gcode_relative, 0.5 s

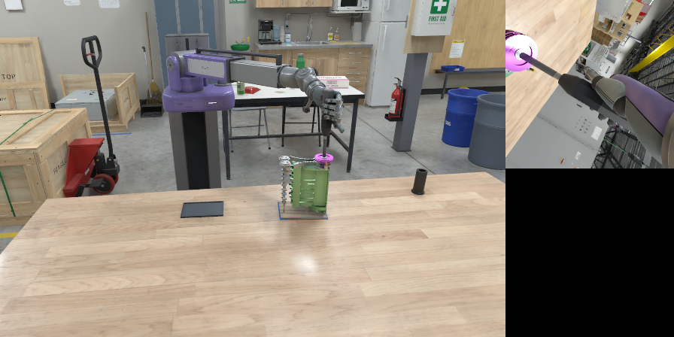R 828 450 342, 83 -46 -30, 46 88 -8, 0, tips 65 96 79, 21 43 88, 5 34 81, -11 31 76, -28 39 72. Base. Camera 1826 120 659, -90 10 -42, 11 99 -1

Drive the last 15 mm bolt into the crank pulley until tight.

G91 G1 X0.2 Y0.2 Z-2.3
